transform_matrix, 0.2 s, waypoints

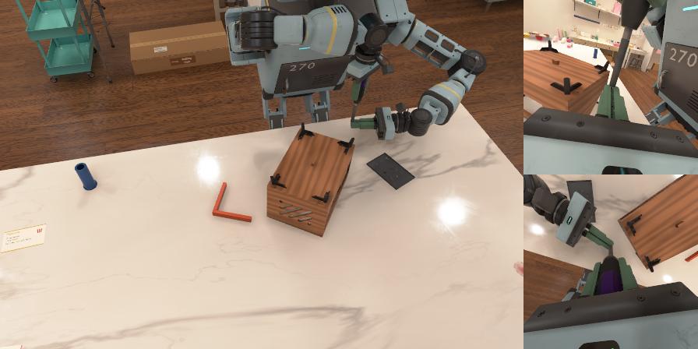R 362 54 320, 1 0 -100, 56 -83 1, 29. L 366 63 195, -26 -96 -8, -96 26 0, 3. Base. Camera 1256 -431 1082, -63 13 -76, 20 98 -1
right matrix: 0.830 0.558 0.008 0.362 0.558 -0.830 -0.003 0.054 0.005 0.007 -1.000 0.320; gripper: 0.029
left matrix: -0.021 -0.964 -0.264 0.366 -0.075 0.264 -0.962 0.063 0.997 -0.001 -0.078 0.195; gripper: 0.003
base: 0.000 0.000 0.000

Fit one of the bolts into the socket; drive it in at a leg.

right matrix: 0.829 0.559 0.003 0.362 0.559 -0.829 -0.003 0.054 0.001 0.004 -1.000 0.318; gripper: 0.000
left matrix: -0.019 -0.965 -0.262 0.366 -0.068 0.263 -0.962 0.063 0.998 -0.001 -0.070 0.197; gripper: 0.005
